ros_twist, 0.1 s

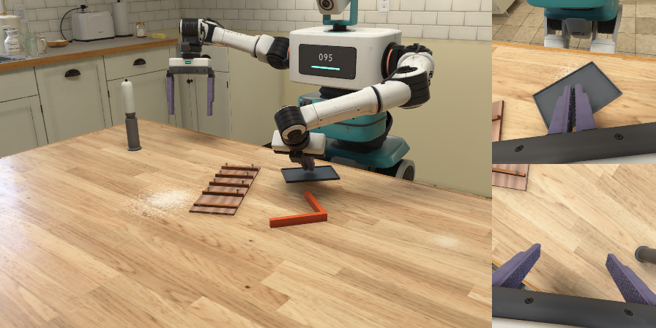R 424 -328 890, 21 11 -97, 46 -89 0, 117. L 399 106 793, -69 -25 -68, -34 94 0, 6. Base. Camera 1455 799 1275, -71 -62 -35, -65 76 -3

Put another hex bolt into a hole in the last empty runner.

right_twist: {linear: {x: 0.000, y: 0.000, z: 0.000}, angular: {x: 0.00, y: 0.00, z: 0.00}}
right_gripper: {position: 0.117}
left_twist: {linear: {x: -0.006, y: 0.000, z: -0.025}, angular: {x: 0.00, y: 0.03, z: 0.03}}
left_gripper: {position: 0.003}
cmd_vel: {linear: {x: 0.000, y: 0.000}, angular: {z: 0.00}}
